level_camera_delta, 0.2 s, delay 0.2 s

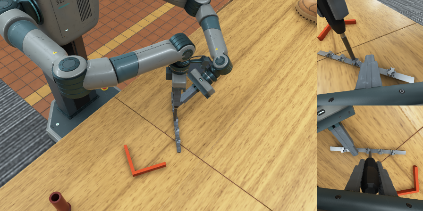R 73 861 696, 0 100 0, -4 0 -100, 28. L 78 975 754, -74 53 -42, -50 -1 87, 0. Base. Camera 1020, 0 79 61, 100 0 0

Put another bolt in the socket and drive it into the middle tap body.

R500508500500500500491 L500501500 B500500500
